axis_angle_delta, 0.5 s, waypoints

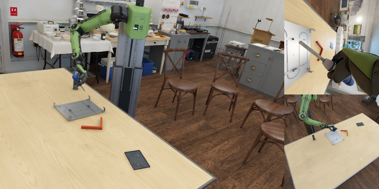R 407 -428 960, 68 -44 -59, 54 84 -1, 5, tips 15 38 123, 24 58 124, 5 57 123, -10 43 56. Base. Camera 2054 -379 1657, -89 23 -40, 18 97 15

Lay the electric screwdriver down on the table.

position: -3.0 -4.7 -2.7; rotation: 0.40 0.43 -0.81 21.8; gripper: 0.0; thumb: 0.0 2.1 -0.8; index: -0.2 -1.1 -0.4; middle: 0.0 -1.0 -0.5; ring: 0.0 -0.1 0.1
base: 0.0 0.0 0.0
